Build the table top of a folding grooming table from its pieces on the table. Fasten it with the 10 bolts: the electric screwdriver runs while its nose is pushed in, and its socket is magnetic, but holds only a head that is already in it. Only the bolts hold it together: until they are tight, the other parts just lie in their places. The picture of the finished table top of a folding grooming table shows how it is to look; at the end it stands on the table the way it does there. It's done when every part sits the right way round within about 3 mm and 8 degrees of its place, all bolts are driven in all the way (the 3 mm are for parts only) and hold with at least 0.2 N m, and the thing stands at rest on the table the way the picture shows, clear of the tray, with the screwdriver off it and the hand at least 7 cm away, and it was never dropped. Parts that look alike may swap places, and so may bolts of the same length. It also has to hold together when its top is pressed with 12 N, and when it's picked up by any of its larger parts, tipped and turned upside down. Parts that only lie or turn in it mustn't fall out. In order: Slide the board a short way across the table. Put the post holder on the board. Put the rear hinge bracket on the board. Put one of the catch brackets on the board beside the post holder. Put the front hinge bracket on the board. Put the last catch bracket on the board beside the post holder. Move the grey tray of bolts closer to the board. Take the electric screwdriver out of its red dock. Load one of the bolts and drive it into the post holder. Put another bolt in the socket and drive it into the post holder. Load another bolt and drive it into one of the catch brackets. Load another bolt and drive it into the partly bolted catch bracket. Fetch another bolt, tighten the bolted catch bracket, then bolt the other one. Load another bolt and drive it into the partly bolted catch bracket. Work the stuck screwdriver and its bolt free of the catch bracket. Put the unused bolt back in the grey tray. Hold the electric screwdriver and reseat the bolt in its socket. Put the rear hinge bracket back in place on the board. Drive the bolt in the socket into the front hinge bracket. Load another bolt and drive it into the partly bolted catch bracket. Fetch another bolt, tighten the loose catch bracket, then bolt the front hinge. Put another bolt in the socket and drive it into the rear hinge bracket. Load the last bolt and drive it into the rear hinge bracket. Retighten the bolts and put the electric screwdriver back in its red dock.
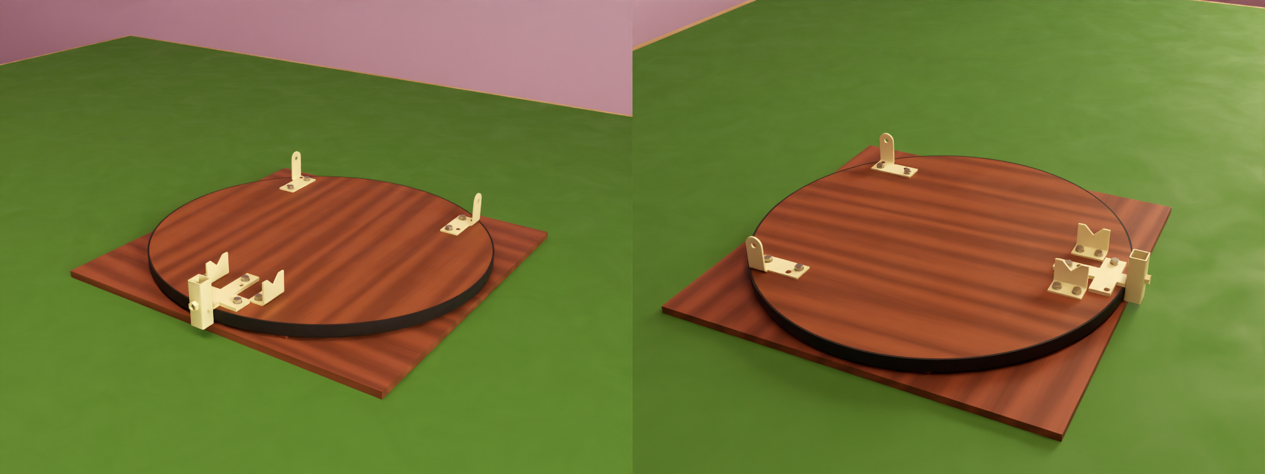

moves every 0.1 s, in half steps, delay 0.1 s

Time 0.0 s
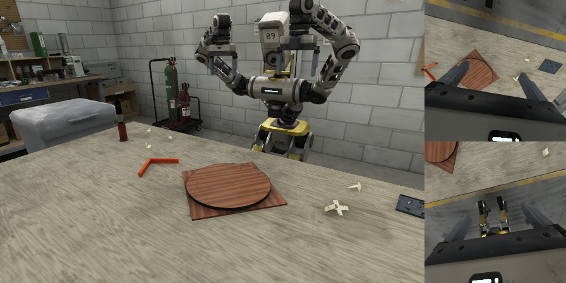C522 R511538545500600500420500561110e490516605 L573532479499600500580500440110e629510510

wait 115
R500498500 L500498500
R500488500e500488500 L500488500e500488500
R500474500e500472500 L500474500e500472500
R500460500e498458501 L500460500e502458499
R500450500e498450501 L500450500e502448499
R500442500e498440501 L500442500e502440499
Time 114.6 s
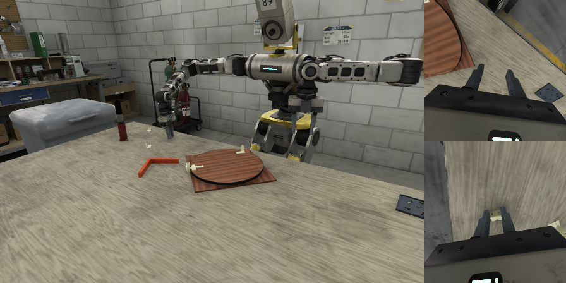C522 R441619567510599497475499403024e468536627 L578581463499600500596501472049e650529455

R501456502
R501460502
R500470500e501486504
R500484500
hold
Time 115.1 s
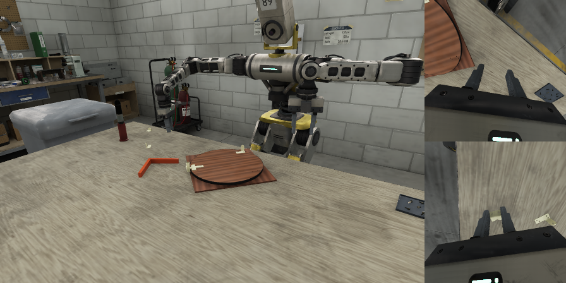C522 R441609567509599496475499403024e469533629 L578581463499600500596501472049e650529455

R500502500
hold
hold
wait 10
R503498498499496498500 L496500501500496500503
R507496490495490496500 L488498504503488500500
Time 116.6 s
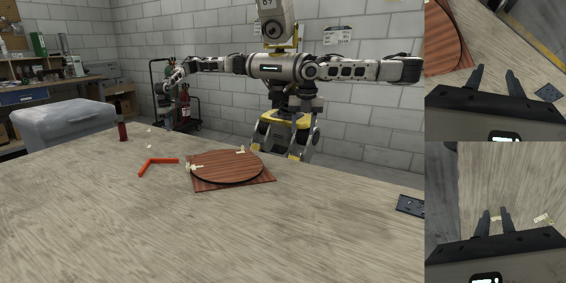C522 R441609567510599496475499403024e469532629 L578581463499600500596501472049e650528455

R515492479491480491500 L476496508504478502492
R521490467486466488500 L459492512507462502500
R528488457479456485500 L446490514510450503496
R533486451475450483500 L437490516512442503500
R536484447471446484500 L434490518514440502496
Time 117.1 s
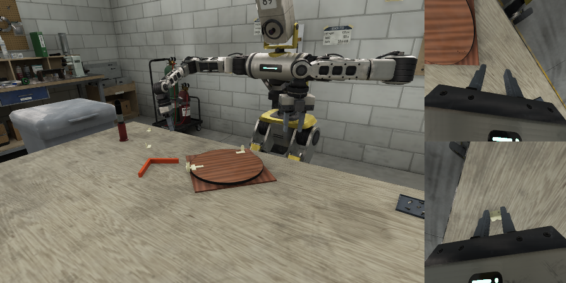C522 R446606559521597488503487401024e468533627 L568579466497600506600503504040e642527451

R536482447469446485500 L434490521516438501500
R536482447466448488500 L434490521516438501496
R536482447463448487500 L433490520516438498500
R536482447462450488500 L433490520518438497495
R534484448459452491500 L434490518518438497500e449490495
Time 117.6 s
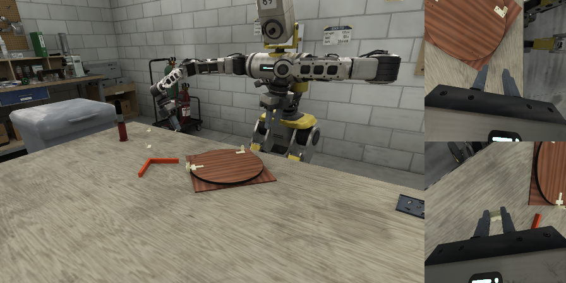C522 R456601545542587476545457422024e466535620 L550577472491598517581498558027e627525448

R532482449457454492500 L434488518518438497496
R534480448455454493500 L434486518518438494500
R534480448452456495500 L434488518520440490496
R532480449450458497500 L433486517520440490500
R532480449448462496500 L433486520520440490497e449490508
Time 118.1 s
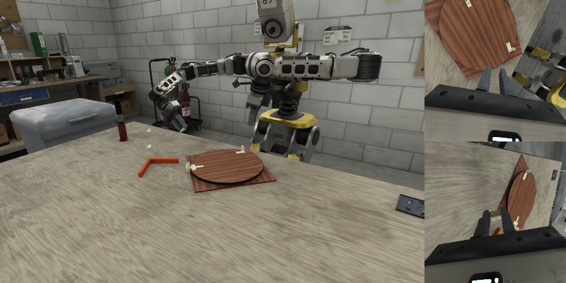C522 R465596531560572464565430470024e465540613 L532574477485595527537480591019e613523447

R534480448446464497500e498522470 L433488520522440489500
R532480449447466499500 L434488518523442488500
R529476449444468501500 L433488520525442487500
R532482452443470500500 L431492521525442484500
R531480450441474501500 L430488519525444484500
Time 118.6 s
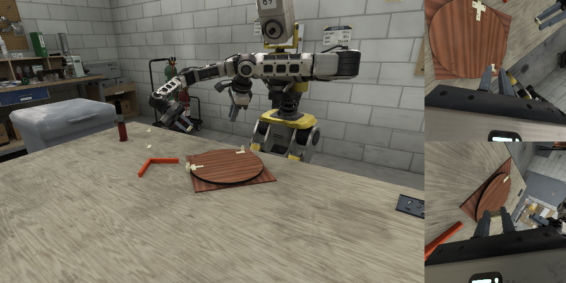C522 R473591517574551455565430528024e465546605 L514570482479590537482459589016e599521449

R532480449440476502500 L431486518524444482503
R531480450438480503500 L436488517526444481500
R529480452439482505500 L439492518524448482496
R529478449439486505500 L443498520523456483500
R529478449441488504500 L451506521518466487500
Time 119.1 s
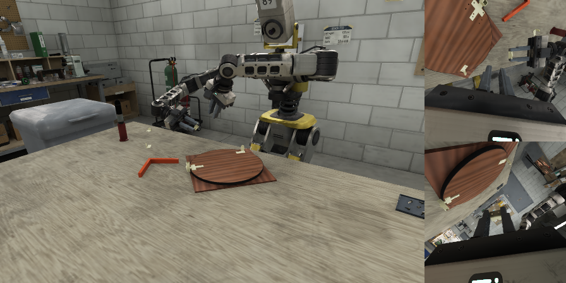C522 R481586504582526450557461572024e467556596 L496567487473585545436449557015e584521454

R527480453444490504500 L465516520513476491500
R523482464452494503500 L479520518506486495500
R517488475467496502500 L489518513
R508494487480498503500 L494512509
R504498495 L498506504
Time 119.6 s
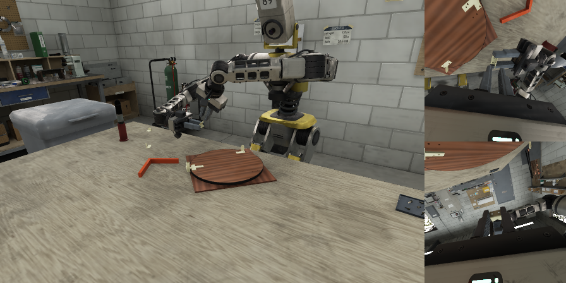C522 R487581494586507449552496586024e472564586 L489571492471583548425449542015e577523458

hold
hold
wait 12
L500502500
L500506503501500502500
L496512505501502504500
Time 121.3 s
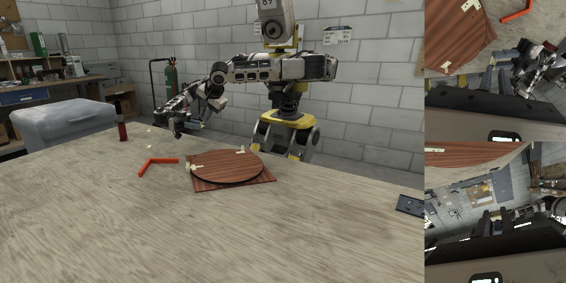C522 R488581494585507449552498586024e472564585 L489572492471583548425449543015e577524458

L494518509502502506500
L494520512502502506500
L493520510
L493516508501500502494
L495510506
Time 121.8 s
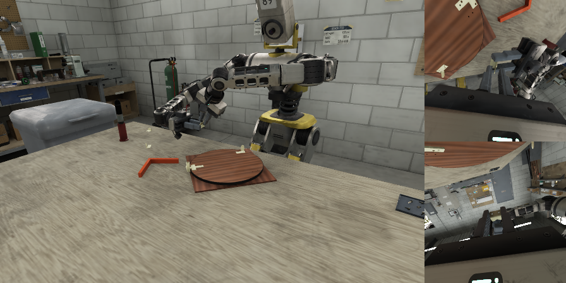C522 R488581494585507449552498586024e472564585 L488576494468581549428446543015e577527458

L498506504
hold
hold
L500500500500500500492
hold
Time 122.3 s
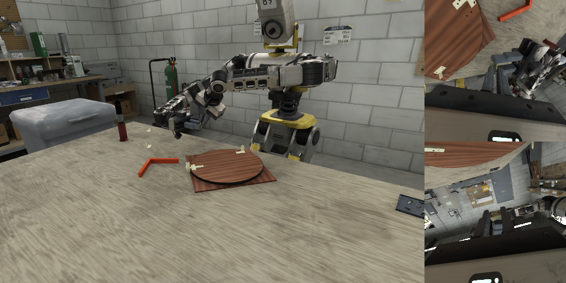C522 R488581494585507449552498586024e472564585 L487578495468581550428445543008e576528458

hold
hold
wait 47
R500500500500500500514
R500500500500500500504
hold
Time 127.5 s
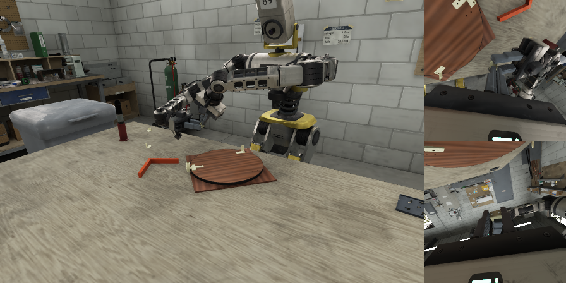C522 R488581494586506449552498586038e472564585 L487578495468581550428445543000e576528458

hold
R500500500500500500507
R498500501
R492498503
R481498509
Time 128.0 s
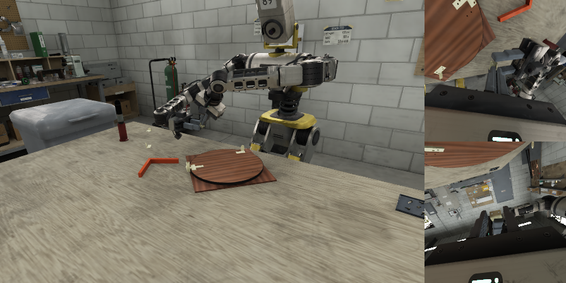C522 R488581494586506449552498586035e472564585 L487578495468581550428445543000e576528458

R470498517 L500500500500502500500
R456498525504500499500 L500500500497504502500
R450498529513502498500 L500502497494510505500
R452502530526504496500 L499506491488520511500
R456506527540504493500 L496508488481532519500
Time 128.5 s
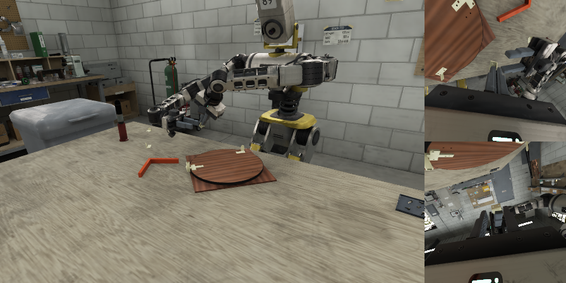C522 R479581499585508448552494585035e471562586 L487578495469581549431445547000e576528458

R462512523553506491500 L498510487476542525500
R469514518559510489500 L497510485473548527500
R471516518562514490500e486468508 L498510484472552526500
R470518520562516490500 L497512485470554524500
R470516520562518490500 L497512485470554524500
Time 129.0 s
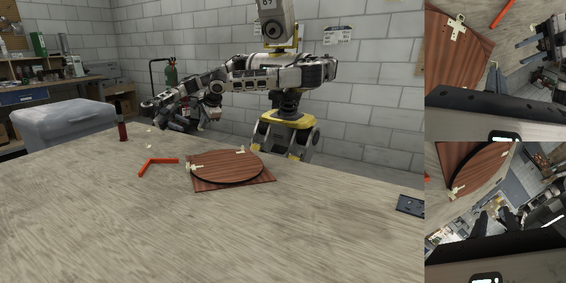C522 R469584505583525449556452568035e468555587 L487580491469585543467448579000e575530458

R470516520562520490500 L497510482470552524500
R470516520560522491500 L497510482472552523500
R470516517557524490500 L498510484472554523500
R470516517557526493500 L498510484471556521500
R470516517557528493500 L499510481471556518500
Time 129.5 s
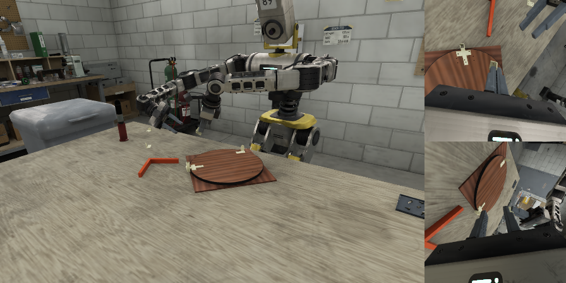C522 R460588510576544453558421519035e466549588 L486583487469588535521470593000e574531459

R469514518557532493500 L497512482471556518500
R469514518554534493500 L495514484471556518500
R470516520552536494500 L495512484473556517500
R470518520552538497500 L497510482472556516500
R469516518552540497500 L497510482471558514500e495494504
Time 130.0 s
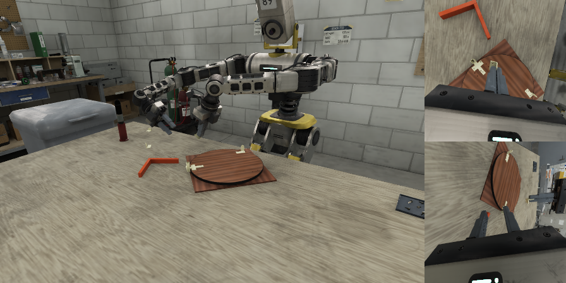C522 R452592515567562459549422462035e465543588 L485587482470591527568501573000e573533460

R469514518549540496500 L497512482472558513500
R466514518548542497500 L497512482474558512500
R466514518546544499500 L497514482473558510500
R469512518543548501500 L498510484473558510500
R470512520541548502500 L498510484473558510500
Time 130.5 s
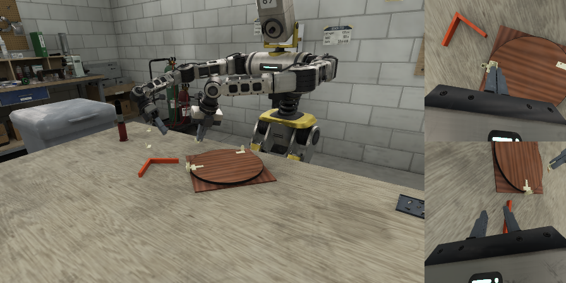C522 R444596520555577468522449417035e465539586 L484590477471594519594524525000e572533461

R468514521541550502500 L498510484471558508500
R466512518540550503500 L497512485473560507500
R467512519538552505500 L497510485474560504500
R468512521536554506500 L498510484474560504500
R468512521534556505500 L498510484474560504500
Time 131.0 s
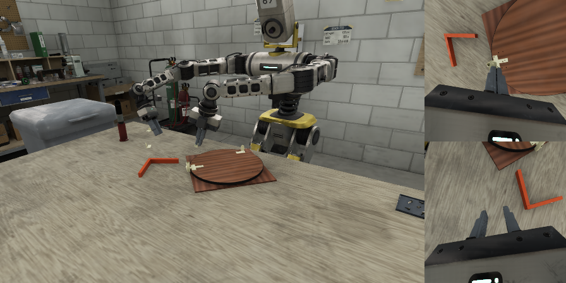C522 R435599525539589476480483403035e465535586 L483593473472595510589530466000e571533462

R465512520530556508500 L497512482472560503500
R465512520529556509500 L495512484473560500500
R468514521527556510500 L495510484474560499500
R467514519525558511500 L498510484474558499500
R467512519524560512500e503486490 L498512484476556500500
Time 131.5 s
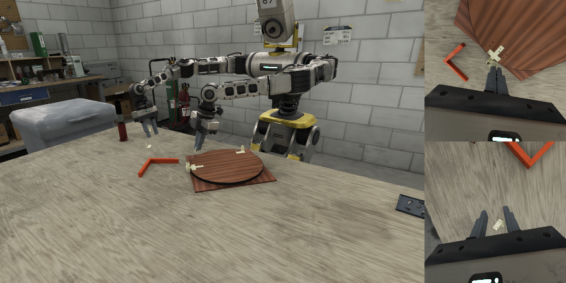C522 R426603531523596486434505425035e465532586 L482595469474596502555517418000e569534463

R467510519521560515500 L499518488480548500500e495504504
R467510519519558516500 L499524491484536499500
R470512517515554514500 L499534496490522497500
R473506514512548513500e500508500 L498532497494512499500
R481504511510536510500 L497526500e497514502
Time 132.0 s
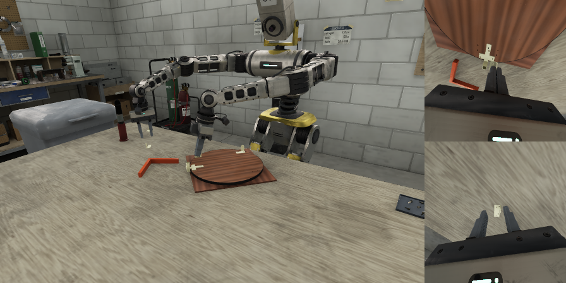C522 R417605536506600497404505471035e465530585 L482601466474596496520501402000e567536465

R487502509506524505500 L499518498
R492498503502510503500
R498502501501502502500
hold
hold
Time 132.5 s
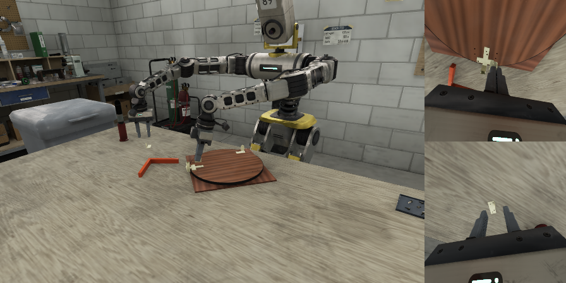C522 R414606538500600501401500490035e465531584 L482605466474596495518500402000e567538465

hold
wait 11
L502504499
L505508496
L506518495499498498500
L508524494
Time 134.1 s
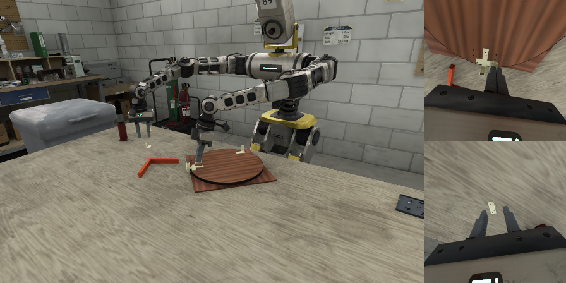C522 R414606538500600501401500490035e465531584 L482606465474596495518500402000e567538465

L506526495500498500500
L505524496
L502518499
L500512500
L500508500
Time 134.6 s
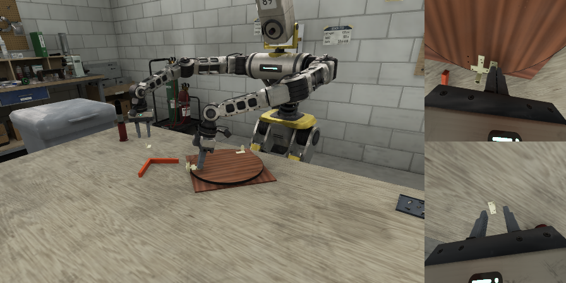C522 R414606538500600501401500490035e465531584 L483612464474596495520500402000e568541465

L500508500
hold
L498504501
hold
L500502500
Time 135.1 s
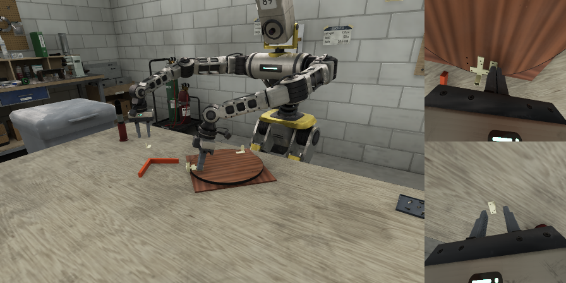C522 R414606538500600501401500490035e465531584 L483614464474596495520500402000e567542465

R500500500
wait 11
L500502500500500500514
L500502500500500500506
hold
hold
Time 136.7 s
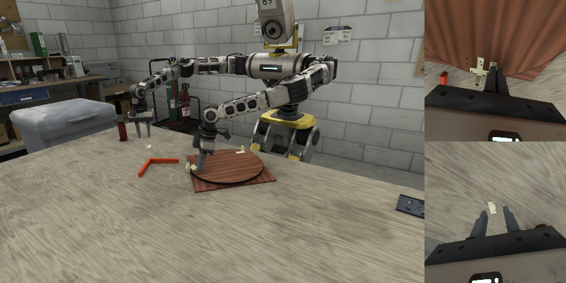C522 R414606538500600501401500490035e465531584 L483614464474597495520500402003e567542465

L500498500500500500506
hold
L500498500500500500503
L500498500
L500496500
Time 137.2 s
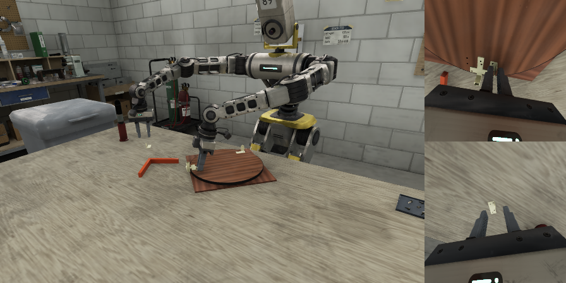C522 R414606538500600501401500490035e465531584 L483614464474597495520500402010e567542465

L503488500
L506476501
L510462503
L512450503
L512454503
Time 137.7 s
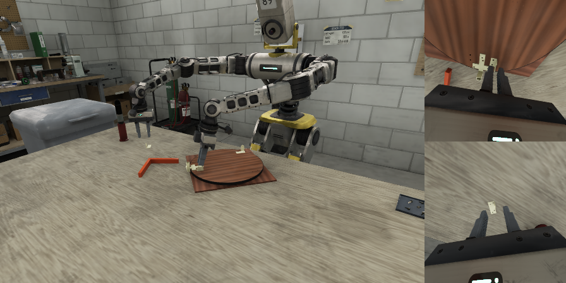C522 R414606538500600501401500490035e465531584 L485607465474596495520500402010e569539463

L508464501
L506478501
hold
hold
hold
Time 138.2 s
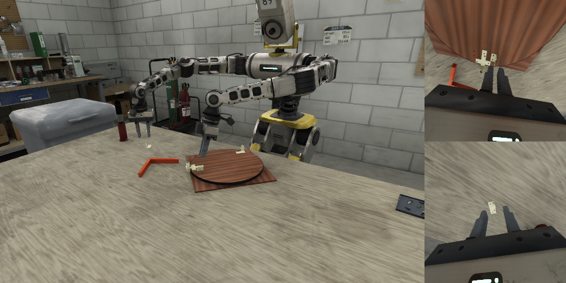C522 R414606538500600501401500490035e465531584 L487601465474597495520500402010e572535461

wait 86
R500502500500500500494 L503500500
R500510500 L511498495502496499500
R501520502500500500491 L525494487502492499500
R501530502497502500500 L547490476503486498500
R501538502497502500497 L567486466506480495500
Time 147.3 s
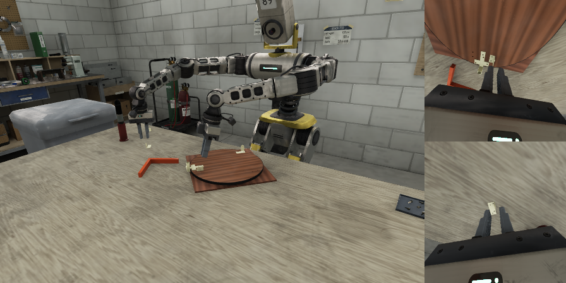C522 R414608538500600501401501490020e465532584 L489600464475597495522501403010e574534459

R501540502 L580482457508476494500
R501536502 L585482453508474494500
R501524502 L589482452508472494500
R500514500500500500492 L590482457506472495500
L591484458505474494500
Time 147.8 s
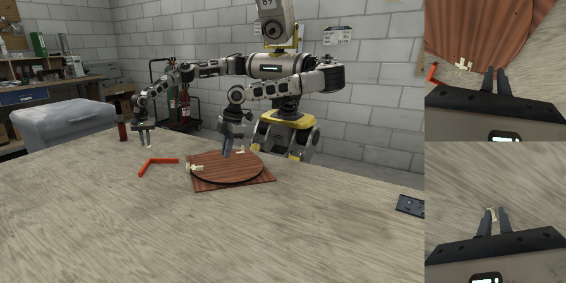C522 R415618538501600500400501490017e465538583 L510596453480598496543505410010e592531450

R500502500500500500493 L589484460507474492500
L588482458507474492500e573484491
L585482458505474494500
L585484458505472494500
R500500500 L586486455505472494500
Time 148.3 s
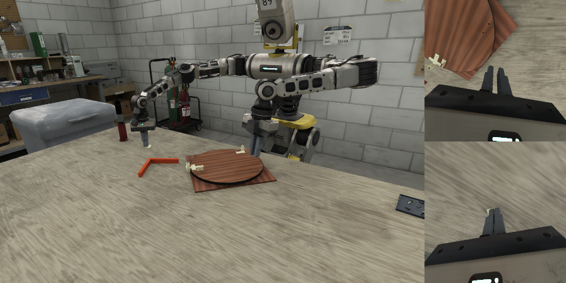C522 R415618538501600500400501490000e466538583 L534591441486599497564507424010e613527447

R500492500 L586484455504474492500
R500482500 L586480455504474492500
R498462501 L586480455502472493500
R500446500 L587482454502472493500
R502430499 L586482455502474493500
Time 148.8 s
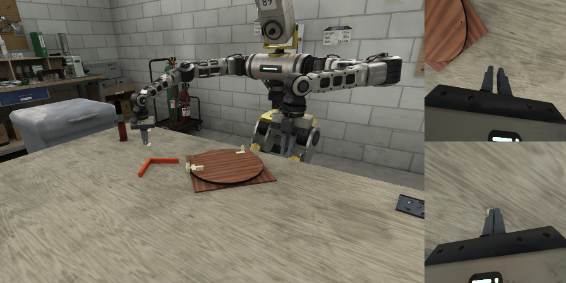C522 R415614538501600500400501490000e465536584 L557586429492600498582505443010e631527448

R503422498 L583482454502474493500
R500422500 L578484461502474493500
R500432500 L570486467502478493500e534496512
R500452500 L551490475502484496500
R498470501 L533496484500490497500
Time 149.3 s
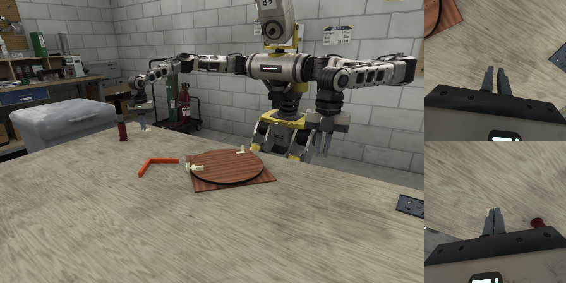C522 R415595538501600500400501490000e465525588 L578582418498600500593502464010e643527452

R498488501 L515500494
hold
R500500500
hold
hold
L500500500
